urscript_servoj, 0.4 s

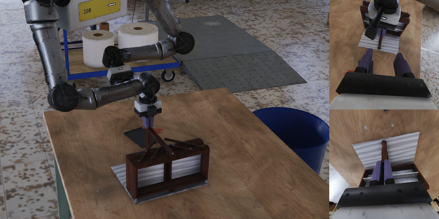R joints 21 11 -67 97 24 -95 90, 321 24 181, 0 0 -100, 37 93 0, 6. L joints 23 31 -118 128 -53 -96 -88, 167 61 269, 82 -26 -50, -31 -95 0, 54. Torso joints 599. Base. Camera 1549 -1258 1174, -59 66 -46, 74 67 2
servoj([0.3738, 0.1835, -1.1780, 1.6861, 0.4171, -1.6610, 1.5692]) # right
rq_move(239) # right
servoj([0.3966, 0.5460, -2.0659, 2.2389, -0.9316, -1.6697, -1.5288]) # left
rq_move(108) # left
set_torso([0.599])
set_base([0.000, 0.000, 0.0000])

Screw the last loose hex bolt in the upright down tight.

servoj([0.2292, 0.1100, -0.9901, 1.6877, 0.2502, -1.7181, 2.1116]) # right
rq_move(198) # right
servoj([0.3978, 0.5446, -2.0645, 2.2370, -0.9306, -1.6682, -1.5279]) # left
set_base([0.000, 0.000, -0.0004])
